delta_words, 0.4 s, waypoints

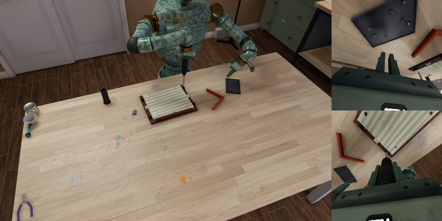R 103 827 1102, 0 100 0, -98 0 20, 33. L 414 956 1174, -41 91 9, -64 -21 -74, 11. Base. Camera 1030, -1 74 67, 100 1 0

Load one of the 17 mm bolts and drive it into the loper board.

R up 1 close 33 L right 15 down 5 away 9 tipnear 11 cw 29 tipright 6 B500500500
